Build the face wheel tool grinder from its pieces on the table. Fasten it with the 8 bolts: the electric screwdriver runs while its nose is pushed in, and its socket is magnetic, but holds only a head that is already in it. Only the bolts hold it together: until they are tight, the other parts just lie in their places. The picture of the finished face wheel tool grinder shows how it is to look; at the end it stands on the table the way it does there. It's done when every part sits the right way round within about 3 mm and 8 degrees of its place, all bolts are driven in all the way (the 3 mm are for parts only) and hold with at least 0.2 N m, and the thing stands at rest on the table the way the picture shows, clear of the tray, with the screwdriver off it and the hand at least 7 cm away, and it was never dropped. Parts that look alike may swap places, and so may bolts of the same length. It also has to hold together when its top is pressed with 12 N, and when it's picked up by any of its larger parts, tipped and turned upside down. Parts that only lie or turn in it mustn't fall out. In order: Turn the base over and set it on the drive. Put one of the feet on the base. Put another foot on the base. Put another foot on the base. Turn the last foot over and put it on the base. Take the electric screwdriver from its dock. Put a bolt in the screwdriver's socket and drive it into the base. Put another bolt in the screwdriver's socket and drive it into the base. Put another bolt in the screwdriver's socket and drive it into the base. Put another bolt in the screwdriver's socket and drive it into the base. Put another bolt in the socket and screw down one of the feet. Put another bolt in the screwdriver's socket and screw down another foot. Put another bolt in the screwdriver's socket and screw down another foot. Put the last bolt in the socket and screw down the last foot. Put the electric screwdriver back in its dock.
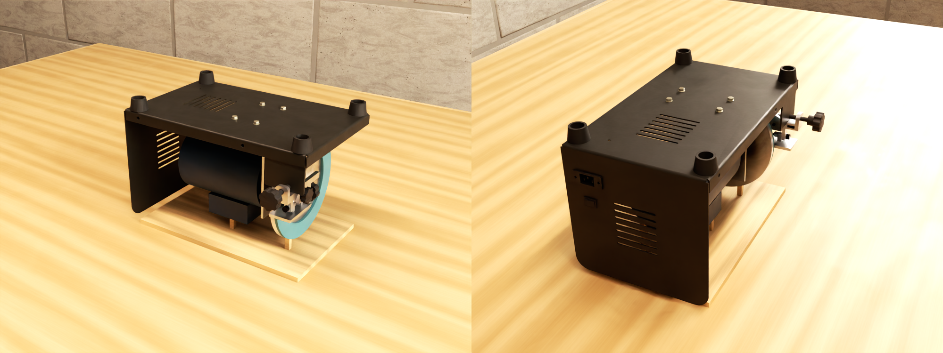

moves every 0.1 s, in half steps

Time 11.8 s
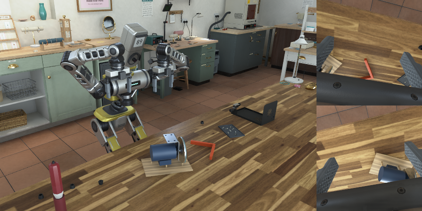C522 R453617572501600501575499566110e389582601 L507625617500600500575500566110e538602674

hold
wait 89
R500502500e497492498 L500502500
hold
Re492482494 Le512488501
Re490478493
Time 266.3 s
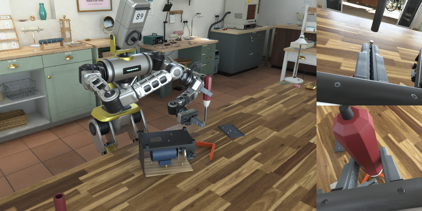C522 R560610559578557528534499406033e453606524 L556652560564510423423499436002e565627655

hold
hold
R500498500
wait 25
R496500502
R493506507
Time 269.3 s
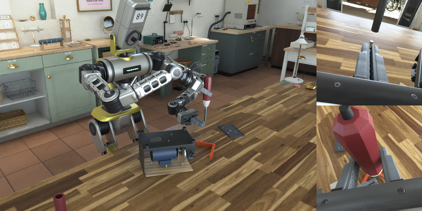C522 R559611559578557528534499406033e453606524 L556652560564510423423499436002e565627655

R492510512
R492510512
R493508507
R496504502 L500498500
R499502502
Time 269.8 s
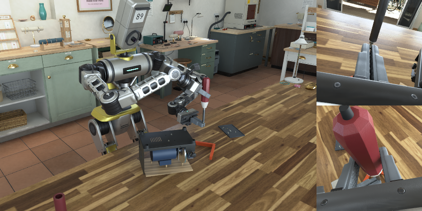C522 R558613561578557528534499406033e452608524 L556652560564510423423499436002e565627655

R500502500
R500502500
hold
R499502502
hold
R497502501
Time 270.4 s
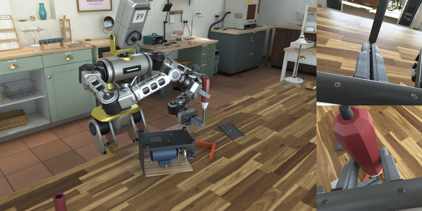C522 R558614561578556528534499406033e452608524 L556652560564510424423499436002e565627655

R498502499
R501504498
R500506500
R500508500
R499510502
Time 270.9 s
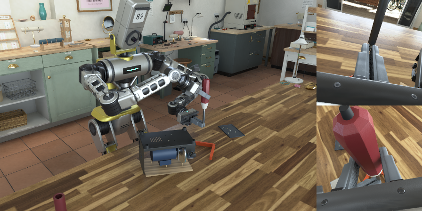C522 R558614561578556528534499406033e451609524 L556652560564510424423499436003e565627655

R500510500
hold
R499508502
hold
hold
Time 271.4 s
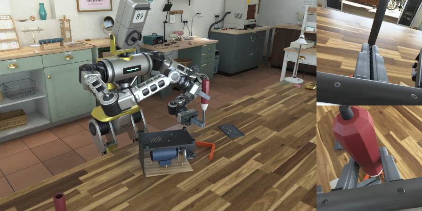C522 R558615561578556528534499406033e451609524 L556652560564511424423500436002e565627655

hold
R499506502
hold
R499508502
hold
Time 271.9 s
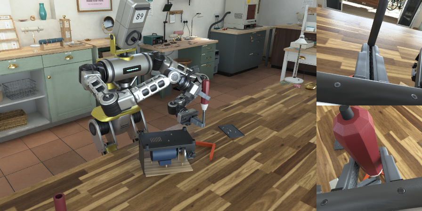C522 R558616561578556528534499406033e451610523 L556652560564510423423500436003e565627656

R499502502
R499494502
R499492502
hold
hold
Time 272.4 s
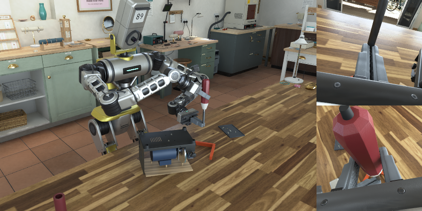C522 R558615561578556527534499406033e451609523 L556652560564510423423500436002e565627655

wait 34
L500500500500500500515
hold
hold
hold
hold
R500498500
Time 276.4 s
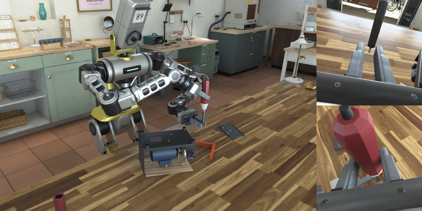C522 R558615561577557528534499406033e451609524 L556652560564510423423500436017e565627655

L495502507
L486506527498496503500
R495494497 L484512548496488509500
R482486483 L513516555491474523500
R467480463 L547520552488460535500
